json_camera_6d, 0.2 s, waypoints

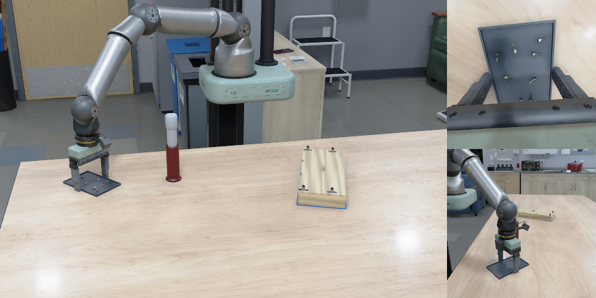R -391 94 1714, 0 92 39, -60 31 -73, 96. Base. Camera 771, 0 -92 -39
{"arm": {"position": [-0.391, 0.094, 1.714], "rotation": [0.797, 0.239, -0.555, -0.604, 0.312, -0.733], "gripper": 0.096}, "base": [0.000, 0.000, 0.000]}

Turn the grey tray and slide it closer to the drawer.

{"arm": {"position": [-0.389, 0.091, 1.717], "rotation": [0.815, 0.229, -0.532, -0.579, 0.321, -0.749], "gripper": 0.086}, "base": [0.000, 0.000, 0.000]}
